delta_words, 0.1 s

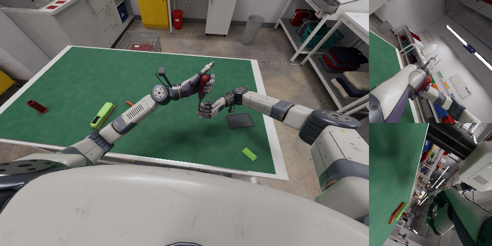R 62 510 378, -93 19 30, -31 1 -95, 0, tips 18 40 106, 19 52 107, 6 45 63, -10 43 56, -22 42 51. L 123 327 349, 88 -16 -46, -46 2 -89, 0, tips 67 -96 78, 21 -39 83, 4 -34 76, -11 -32 71, -29 -46 77. Base. Head 9 60. Camera 660, 0 87 50, 100 0 0

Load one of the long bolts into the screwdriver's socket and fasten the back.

R right 3 up 2 tipnear 1 cw 4 tipleft 1t501508495i501494496m500500500r500500500l500500501 L up 1 near 1 tipaway 0t498500501i501499494m500498494r500499497l500501499 B500500500 E499500
